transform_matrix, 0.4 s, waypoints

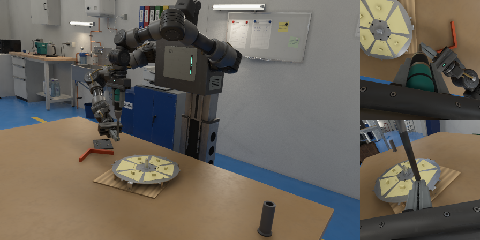R 497 -63 881, 33 91 -25, 94 -34 0, 2. L 500 -52 1053, 1 0 -100, 4 -100 0, 36. Base. Camera 1362 953 1353, -77 -58 -26, -61 79 7
right matrix: 0.088 0.940 0.329 0.497 0.231 -0.340 0.911 -0.063 0.969 -0.004 -0.247 0.881; gripper: 0.002
left matrix: 0.999 0.038 0.005 0.500 0.038 -0.999 -0.001 -0.052 0.005 0.001 -1.000 1.053; gripper: 0.036
base: 0.000 0.000 0.000

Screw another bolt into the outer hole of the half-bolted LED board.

right matrix: 0.085 0.940 0.331 0.497 0.224 -0.342 0.913 -0.063 0.971 -0.003 -0.240 0.883; gripper: 0.000
left matrix: 0.826 0.564 0.004 0.501 0.564 -0.826 -0.002 -0.051 0.003 0.004 -1.000 1.053; gripper: 0.000
